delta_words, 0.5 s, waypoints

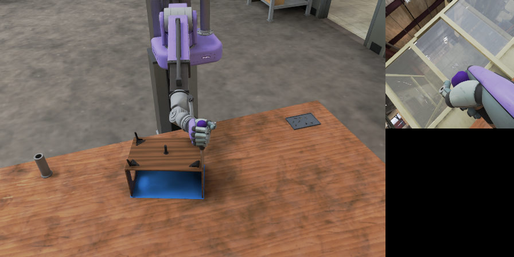R 65 680 794, 91 -11 -41, -42 -27 -86, 0, tips 36 65 102, 19 31 74, 5 29 74, -8 26 70, -20 27 70. Base. Camera 1031, -2 64 77, 100 3 0

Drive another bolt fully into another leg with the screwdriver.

R down 3 tipright 1t498505497i500499486m500499499r500503483l503500483 B500500500
